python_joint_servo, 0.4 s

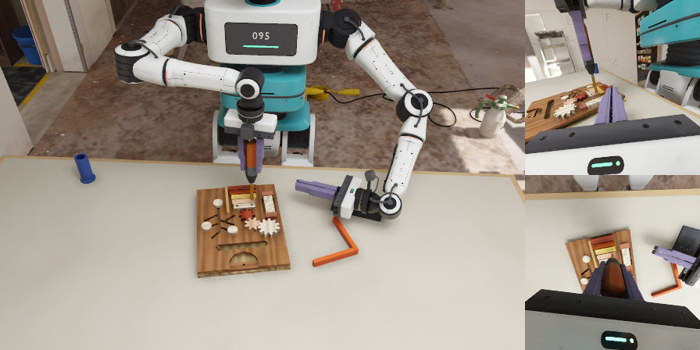R joints 95 15 -94 99 -85 87 -87, 405 -11 166, -1 0 -100, 17 99 -1, 33. L joints 51 45 -85 63 -18 87 -122, 383 129 82, -34 -94 -6, -94 34 0, 2. Torso joints 349. Base. Camera 1364 77 975, -75 -4 -66, -6 100 0
right.servo_j([1.665, 0.269, -1.641, 1.731, -1.483, 1.515, -1.515])
right.gripper.move(0.033)
left.servo_j([0.882, 0.779, -1.480, 1.094, -0.316, 1.518, -2.138])
left.gripper.move(0.002)
torso.move(0.349)
base.move(0.000, 0.000, 0.000)

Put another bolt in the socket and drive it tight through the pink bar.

right.servo_j([1.671, 0.275, -1.637, 1.741, -1.486, 1.512, -1.509])
right.gripper.move(0.023)
left.gripper.move(0.005)
